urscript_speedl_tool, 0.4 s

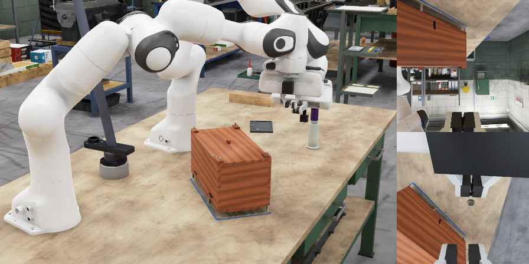R 287 490 1747, 0 100 0, 92 0 -39, 11. L 318 525 1800, -38 42 -82, 90 -1 -43, 2. Camera 757, 0 32 95, 100 1 0

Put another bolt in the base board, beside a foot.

speedl(in_tool([0.000, 0.000, 0.000, 0.00, 0.00, 0.00]), a=5) # right
rq_move(219) # right
speedl(in_tool([-0.019, -0.010, 0.101, 0.20, -0.53, 0.05]), a=5) # left
rq_move(255) # left
